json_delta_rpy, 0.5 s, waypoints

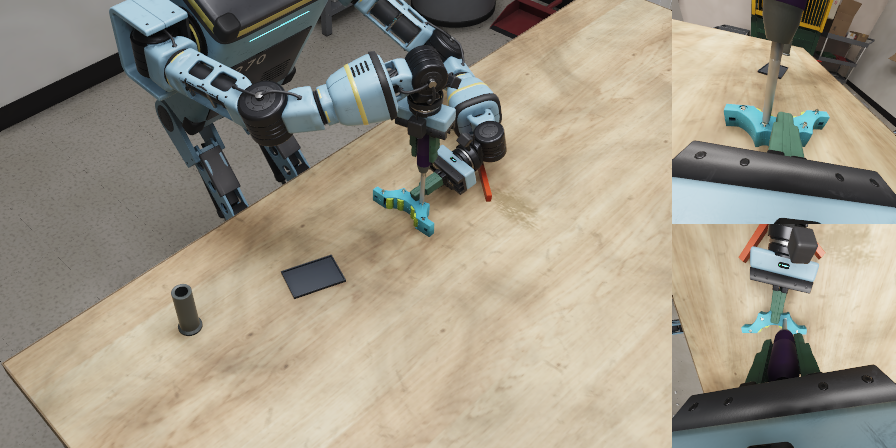R 586 22 180, -1 6 -100, 97 26 0, 29. L 564 30 46, -17 -95 -24, -98 18 -1, 0. Base. Camera 1423 -960 1251, -54 47 -70, 68 73 -4

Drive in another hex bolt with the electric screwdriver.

{"right": {"position": {"x": 1.8, "y": 0.5, "z": -8.6}, "rotation": {"roll": 0.0, "pitch": 0.2, "yaw": 0.0}, "grip": 0.00}, "left": {"position": {"x": -1.3, "y": 0.9, "z": -14.6}, "rotation": {"roll": 2.2, "pitch": 0.4, "yaw": -0.1}}, "base": {"forward": 0.1, "left": 0.0, "turn_left": 0.0}}
